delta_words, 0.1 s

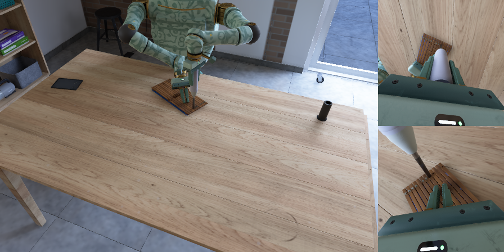R -12 921 1184, 20 64 -74, -97 0 -25, 9. L 29 766 1138, 0 100 1, -61 0 -79, 36. Base. Camera 948, 0 68 73, 100 -1 0

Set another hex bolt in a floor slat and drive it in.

R down 2 near 1 tipaway 0 open 1 L up 3 near 1 tipaway 0 close 10 B500500500
